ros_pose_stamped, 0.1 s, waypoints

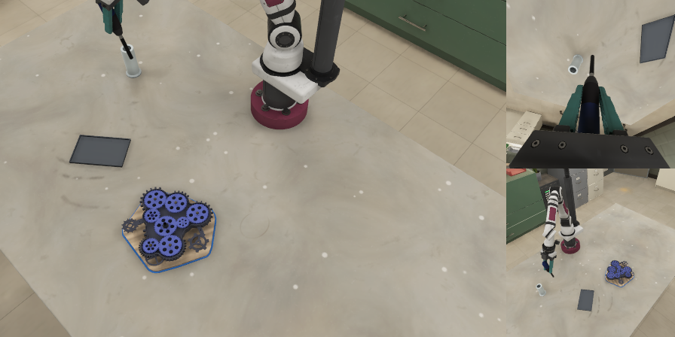R 262 -356 264, 3 -32 -95, 96 26 -6, 29. Camera 731 574 1024, -42 -39 -82, -68 73 0
pose: {position: {x: 0.2620, y: -0.3563, z: 0.2643}, orientation: {x: 0.595, y: 0.786, z: -0.123, w: 0.110}}
gripper: {position: 0.0295}

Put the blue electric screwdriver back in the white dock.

pose: {position: {x: 0.2250, y: -0.4045, z: 0.2543}, orientation: {x: 0.707, y: 0.674, z: -0.168, w: 0.132}}
gripper: {position: 0.0196}
